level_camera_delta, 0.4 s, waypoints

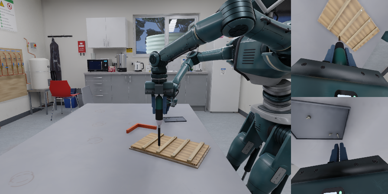R 134 358 1282, -18 90 40, -91 -1 -40, 5. L 54 204 754, 1 100 1, 100 -1 -8, 30. Base. Camera 404, 0 19 98, 100 1 0

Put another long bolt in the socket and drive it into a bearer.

R500500500500500500503 L500504501500500500470 B500500500
